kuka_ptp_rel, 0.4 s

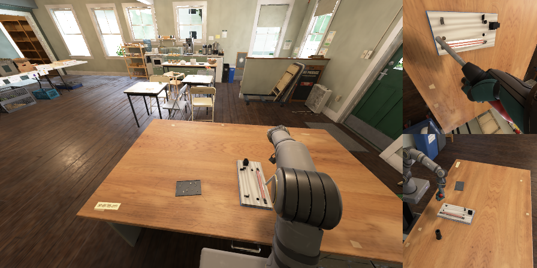R joints -11 20 -25 93 -26 65 -30, 439 -181 246, -54 -66 -52, 70 0 -71, 0, tips 29 54 87, 16 29 63, 5 28 61. Torso joints 506. Base. Camera 26 170 733, 80 11 -59, 13 -99 0

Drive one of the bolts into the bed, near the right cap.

PTP_REL {A1 3.88, A2 1.04, A3 6.55, A4 -2.91, A5 16.74, A6 9.78, A7 -14.46}
